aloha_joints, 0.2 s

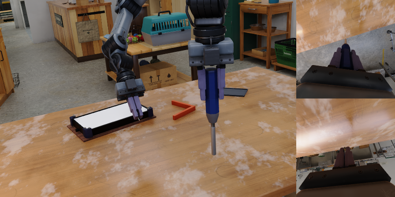R joints 40 40 -78 93 -33 -3 38, 422 -32 137, 12 71 -70, -99 17 0, 6. L joints 107 62 -125 118 -69 -2 -161, 400 341 306, 0 1 -100, -83 56 0, 30. Torso joints 573. Base. Camera 863 938 583, -42 -84 -35, -87 48 -10
[1.875, 1.083, -2.174, 2.056, -1.212, -0.032, -2.810, 0.32, 0.692, 0.699, -1.366, 1.622, -0.568, -0.050, 0.661, 0.07, 0.573, 0.000, 0.000, 0.000]

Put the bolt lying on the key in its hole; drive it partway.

[1.874, 1.075, -2.172, 2.055, -1.211, -0.030, -2.803, 0.00, 0.695, 0.705, -1.365, 1.623, -0.571, -0.047, 0.661, 0.07, 0.573, -0.018, 0.027, 0.076]
